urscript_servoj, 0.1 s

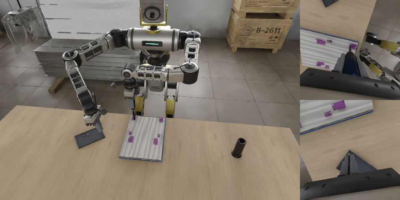R joints 77 47 -93 85 -91 68 -52, 499 -226 825, 5 19 -98, 100 -3 5, 3. L joints 83 2 -90 93 -97 91 3, 360 -74 902, 0 1 -100, -100 -4 0, 31. Torso joints 394. Base. Camera 1140 176 1590, -76 -15 -63, -17 99 -3
servoj([1.3467, 0.8237, -1.6307, 1.4917, -1.5805, 1.1783, -0.9008]) # right
rq_move(249) # right
servoj([1.4466, 0.0329, -1.5661, 1.6212, -1.6937, 1.5862, 0.0547]) # left
rq_move(184) # left
set_torso([0.394])
set_base([0.000, 0.000, 0.0000])

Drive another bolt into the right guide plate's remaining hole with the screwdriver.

servoj([1.1504, 0.8918, -1.4556, 1.5060, -1.3089, 0.8870, -1.0721]) # right
rq_move(242) # right
servoj([1.4328, 0.0383, -1.5772, 1.6219, -1.7076, 1.5684, 0.0516]) # left
rq_move(254) # left
set_base([0.000, 0.000, 0.0003])
